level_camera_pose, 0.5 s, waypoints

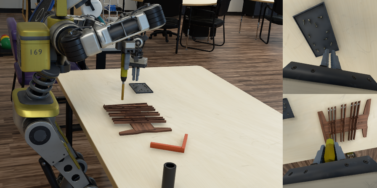R -39 506 1733, 0 100 -1, 37 -1 -93, 31. L 15 681 2100, 0 100 1, -96 0 28, 8. Base. Camera 1481, 2 34 94, 100 -7 0
R490626683500600499537499407031 L504670775500600501404500528008 B500500500

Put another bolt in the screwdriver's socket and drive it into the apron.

R490626683500600499537499407021 L503676772502600503405501532009
